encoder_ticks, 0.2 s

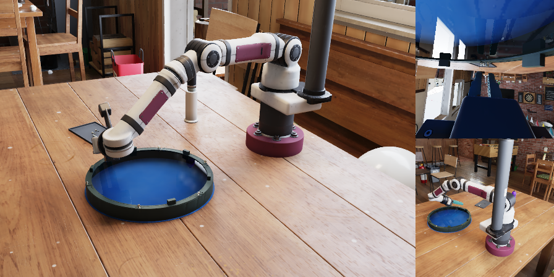R joints -15 79 49 -91 109 -81, 493 -77 62, -11 -89 -44, 99 -13 1, 11. Camera 787 1018 585, -44 -80 -41, -88 47 3
1878,2946,2608,1010,3290,1122,11

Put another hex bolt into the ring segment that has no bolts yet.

1947,2903,2614,1132,3239,1132,14
